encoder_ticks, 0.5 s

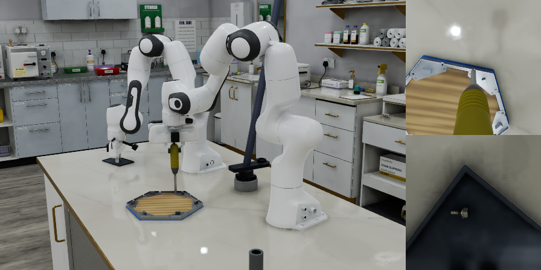R joints -61 24 10 148 -25 10 5, 355 -661 17, 0 0 -100, 54 84 0, 11. L joints -14 11 75 137 -16 40 -34, 296 -77 196, 0 -1 -100, -95 30 0, 34. Camera 1062 1658 707, -45 -86 -23, -89 46 -2
1354,2318,2164,3731,1768,2159,2108,11,1888,2179,2902,3609,1865,2508,1661,34

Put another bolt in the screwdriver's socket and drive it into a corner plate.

1322,2288,2208,3720,1804,2203,2081,14,1896,2182,2892,3614,1857,2497,1669,27
